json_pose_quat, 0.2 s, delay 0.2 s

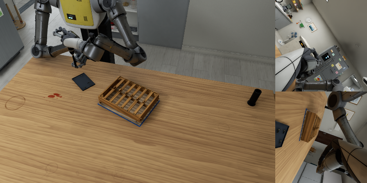R 500 141 940, 96 1 -29, 2 100 9, 0, tips 19 45 122, 20 56 123, 7 49 68, -11 46 60. L 444 105 1168, -80 -57 17, -59 80 -10, 0, tips 25 -82 121, 25 -85 102, 5 -35 63, -13 -33 58. Base. Camera 1395 764 1816, -66 -18 -73, -25 97 -1
{"right": {"position": [0.500, 0.141, 0.940], "rotation": [0.596, 0.037, 0.801, 0.032], "gripper": 0.000, "thumb": [0.019, 0.045, 0.122], "index": [0.020, 0.056, 0.123], "middle": [0.007, 0.049, 0.068], "ring": [-0.011, 0.046, 0.060]}, "left": {"position": [0.444, 0.105, 1.168], "rotation": [0.715, 0.164, -0.624, 0.270], "gripper": 0.000, "thumb": [0.025, -0.082, 0.121], "index": [0.025, -0.085, 0.102], "middle": [0.005, -0.035, 0.063], "ring": [-0.013, -0.033, 0.058]}, "base": [0.000, 0.000, 0.000]}

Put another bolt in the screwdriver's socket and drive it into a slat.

{"right": {"position": [0.500, 0.140, 0.928], "thumb": [0.019, 0.050, 0.120], "index": [0.021, 0.051, 0.121], "middle": [0.007, 0.048, 0.068]}, "left": {"position": [0.443, 0.105, 1.168], "rotation": [0.713, 0.164, -0.627, 0.269], "thumb": [0.028, -0.095, 0.110], "index": [0.025, -0.079, 0.101], "middle": [0.005, -0.039, 0.060], "ring": [-0.012, -0.035, 0.055]}}
